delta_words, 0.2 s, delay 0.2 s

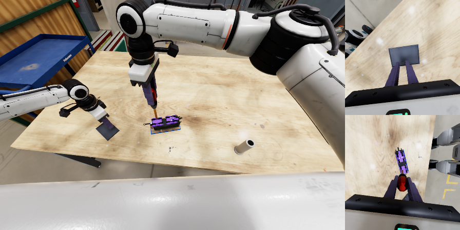R -81 350 315, 0 100 0, -22 0 -98, 30. L -346 549 305, 0 100 0, -79 0 61, 22. Base. Head -2 56. Camera 591, 0 83 56, 100 0 0

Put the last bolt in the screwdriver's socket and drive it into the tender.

R up 1 close 10 L down 3 tipaway 0 B500500500
